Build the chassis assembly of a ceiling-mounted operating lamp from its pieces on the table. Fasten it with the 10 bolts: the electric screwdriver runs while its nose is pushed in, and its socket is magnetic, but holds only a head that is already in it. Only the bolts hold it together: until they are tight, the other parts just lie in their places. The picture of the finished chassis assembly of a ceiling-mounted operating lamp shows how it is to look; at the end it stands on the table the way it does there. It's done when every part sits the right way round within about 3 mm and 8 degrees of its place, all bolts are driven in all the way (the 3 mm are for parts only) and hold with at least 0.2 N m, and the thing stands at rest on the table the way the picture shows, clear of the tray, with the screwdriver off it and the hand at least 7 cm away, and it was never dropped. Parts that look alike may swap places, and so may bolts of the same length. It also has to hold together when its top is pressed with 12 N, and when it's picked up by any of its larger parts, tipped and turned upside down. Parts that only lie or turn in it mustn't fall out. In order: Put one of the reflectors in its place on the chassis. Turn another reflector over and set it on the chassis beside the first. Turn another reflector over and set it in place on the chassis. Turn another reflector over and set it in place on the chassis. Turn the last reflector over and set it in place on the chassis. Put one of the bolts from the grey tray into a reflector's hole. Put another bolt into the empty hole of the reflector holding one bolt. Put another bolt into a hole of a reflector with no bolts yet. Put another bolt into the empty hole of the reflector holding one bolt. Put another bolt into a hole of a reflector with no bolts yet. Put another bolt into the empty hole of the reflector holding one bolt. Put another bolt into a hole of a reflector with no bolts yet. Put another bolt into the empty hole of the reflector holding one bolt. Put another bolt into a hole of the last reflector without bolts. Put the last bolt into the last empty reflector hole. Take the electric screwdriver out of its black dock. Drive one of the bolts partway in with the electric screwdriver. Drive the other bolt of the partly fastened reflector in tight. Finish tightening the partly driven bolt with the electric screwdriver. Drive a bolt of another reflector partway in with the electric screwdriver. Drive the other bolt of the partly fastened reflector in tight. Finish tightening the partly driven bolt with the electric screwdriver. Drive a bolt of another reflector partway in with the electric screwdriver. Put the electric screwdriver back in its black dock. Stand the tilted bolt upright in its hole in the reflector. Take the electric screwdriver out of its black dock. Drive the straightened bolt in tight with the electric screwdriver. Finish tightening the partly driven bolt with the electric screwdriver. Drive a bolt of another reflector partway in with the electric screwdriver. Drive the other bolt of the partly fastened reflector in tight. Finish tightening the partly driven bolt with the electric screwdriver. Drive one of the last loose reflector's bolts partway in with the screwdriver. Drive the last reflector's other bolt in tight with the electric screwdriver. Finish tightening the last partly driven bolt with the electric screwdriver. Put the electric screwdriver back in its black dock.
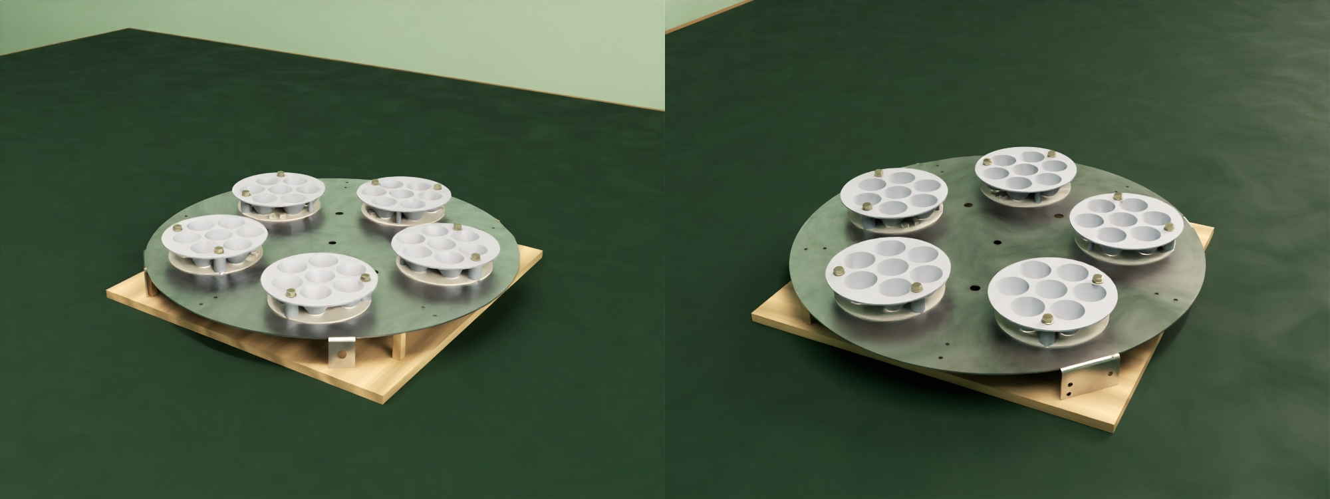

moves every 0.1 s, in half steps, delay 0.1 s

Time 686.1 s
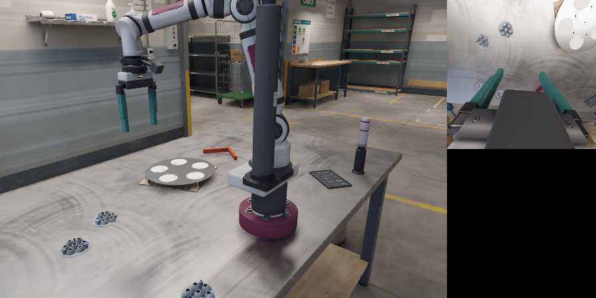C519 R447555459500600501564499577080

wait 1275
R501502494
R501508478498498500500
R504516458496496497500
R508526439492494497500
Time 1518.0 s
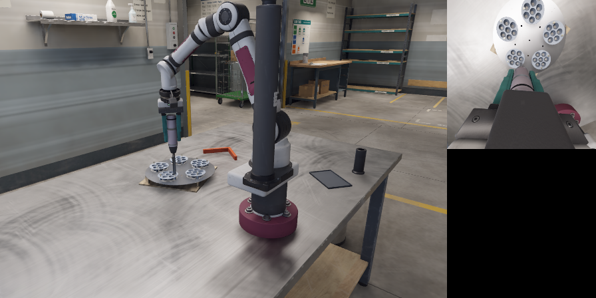C519 R458583516498599512598500518033

hold
hold
hold
hold
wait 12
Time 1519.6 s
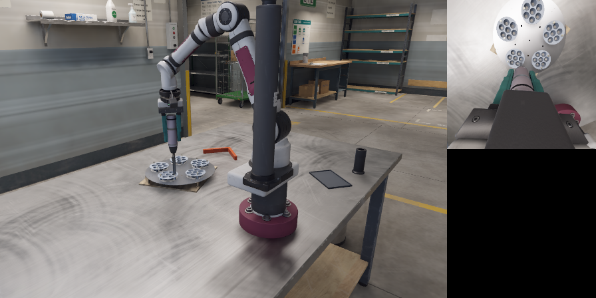C519 R458583516498599512598500518033

R500500500
R500498500
R500496500
hold
R500498502
R502502500
R500502500
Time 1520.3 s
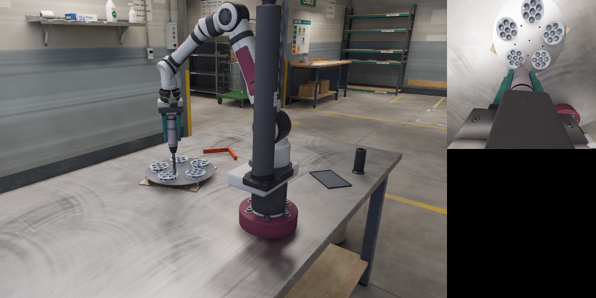C519 R458583516498599512598499518033

R500500500
hold
hold
hold
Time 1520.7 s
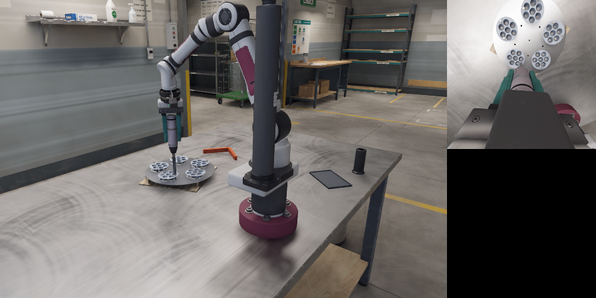C519 R458583516498599512598499518033

hold
hold
hold
hold
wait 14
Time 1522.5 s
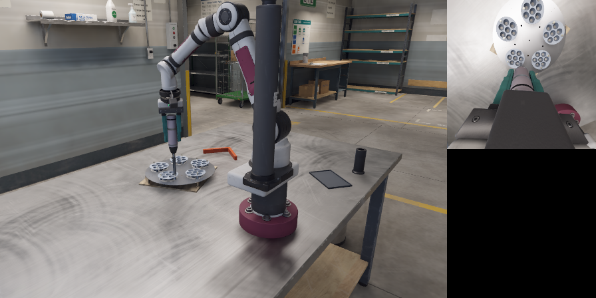C519 R458583516498599512598499518033

hold
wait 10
R500502500
R500506500
R500508500
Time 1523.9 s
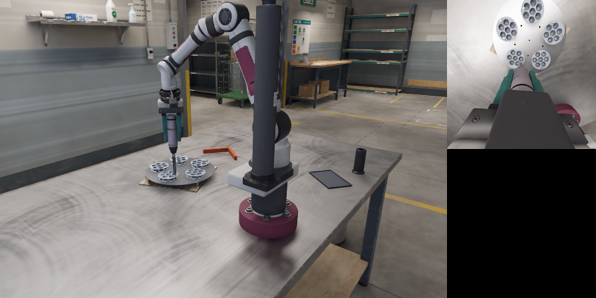C519 R458583516498599512598499518033

R500510500
hold
hold
R500506500
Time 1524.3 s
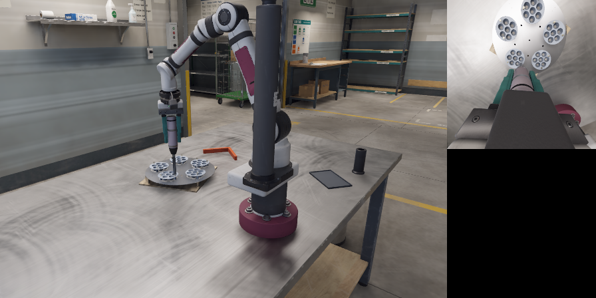C519 R458584516498599512598499518033

hold
hold
hold
hold
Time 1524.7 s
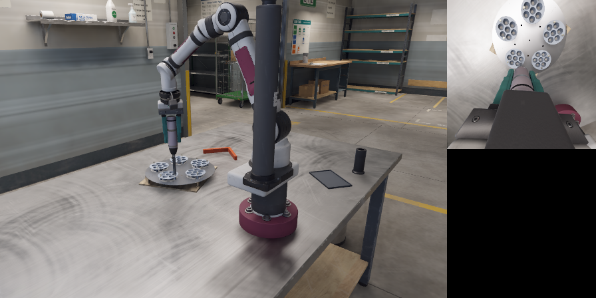C519 R458584516498599512598499518033

R502506500
hold
R500506500
hold
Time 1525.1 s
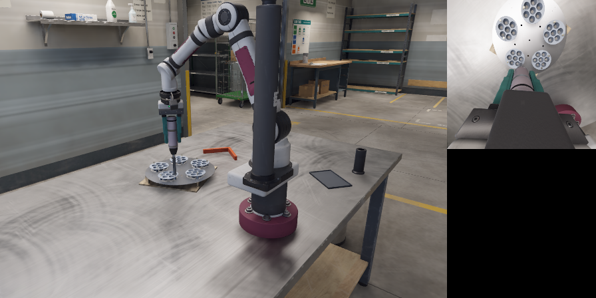C519 R458584516498599512598500518033

hold
hold
hold
hold
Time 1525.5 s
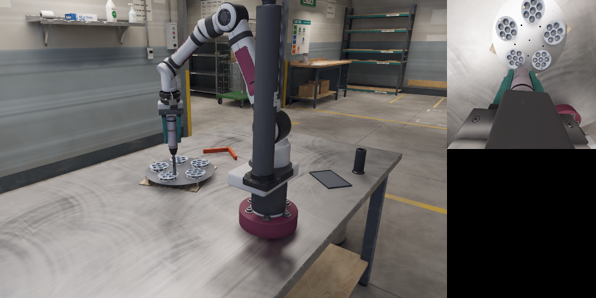C519 R458585516498599512598499518033

hold
hold
hold
hold
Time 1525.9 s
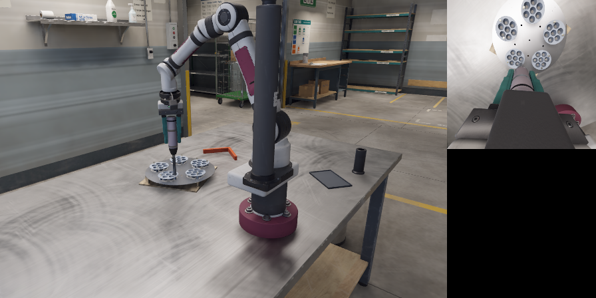C519 R458585516498599512598499518033

hold
hold
hold
hold
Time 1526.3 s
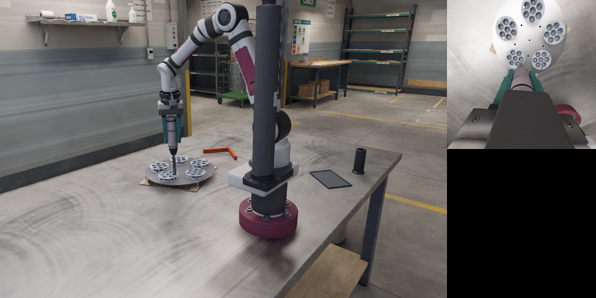C519 R458585516498599512598499518033

hold
hold
hold
hold
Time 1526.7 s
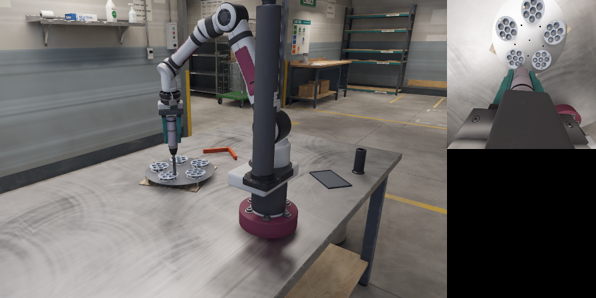C519 R458585516498599512598499518033

hold
hold
hold
hold
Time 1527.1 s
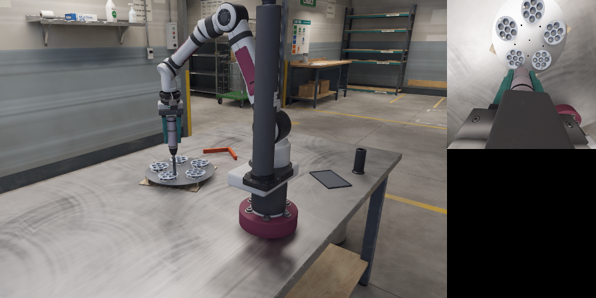C519 R458585516498599512598499518033

hold
hold
hold
hold
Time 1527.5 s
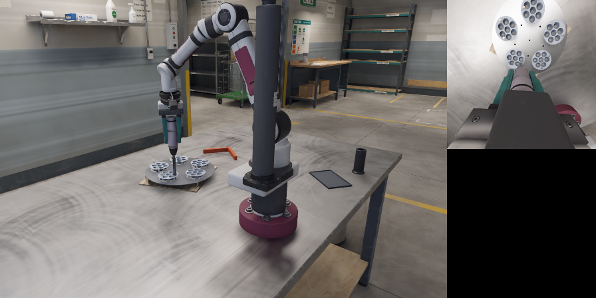C519 R458585516498599512598499518033

hold
hold
hold
hold
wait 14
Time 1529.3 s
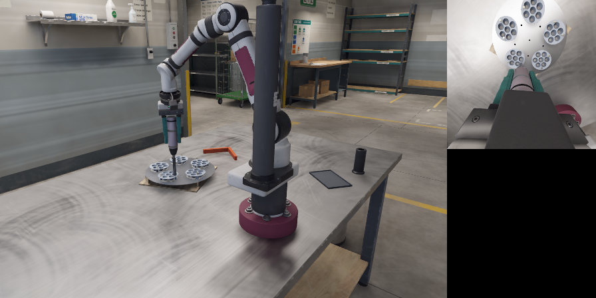C519 R458585516498599512598499518033

hold
hold
hold
hold
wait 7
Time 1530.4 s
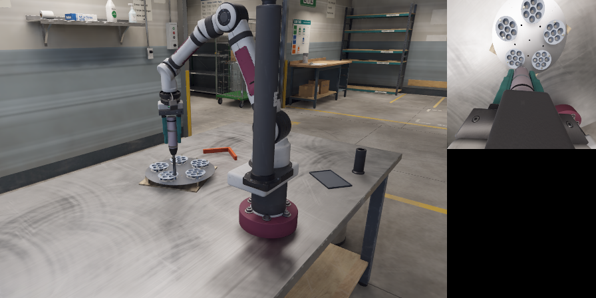C519 R458585516498599512598499518033

hold
hold
hold
hold
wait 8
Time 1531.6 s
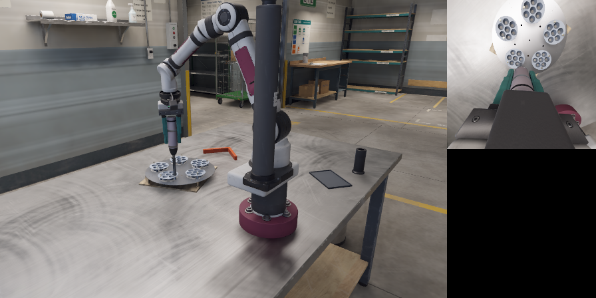C519 R458585516498599512598499518033

hold
hold
hold
hold
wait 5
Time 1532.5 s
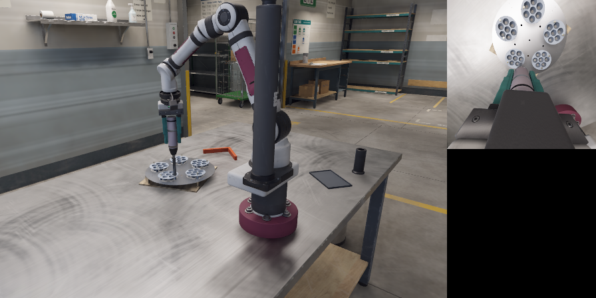C519 R458585516498599512598499518033

hold
hold
hold
hold
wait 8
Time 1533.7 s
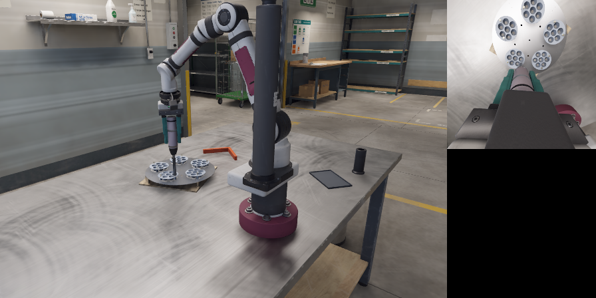C519 R458585516498599512598499518033

hold
hold
hold
hold
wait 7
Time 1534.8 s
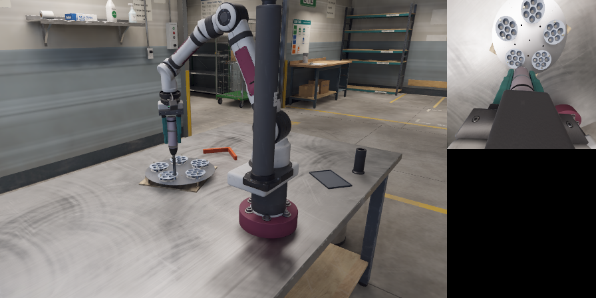C519 R458585516498599512598499518033

hold
hold
hold
hold
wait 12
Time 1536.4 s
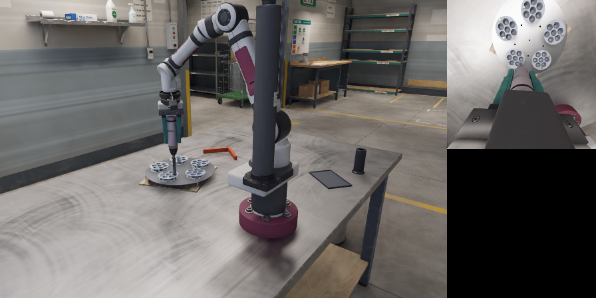C519 R458585516498599512598499518033

hold
hold
hold
hold
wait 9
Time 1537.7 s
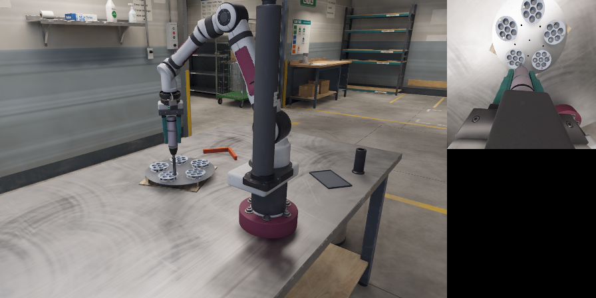C519 R458585516498599512598499518033

hold
hold
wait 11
R498502498502500498500
R495502493505500497500
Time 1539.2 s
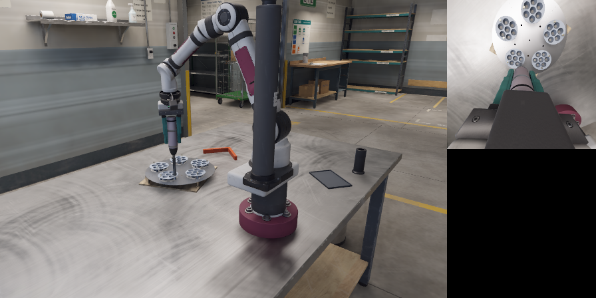C519 R458585516498599512598499518033

R491502491509500493500
R490502486511500491500
R488502484511500491500
R488504484512500489500
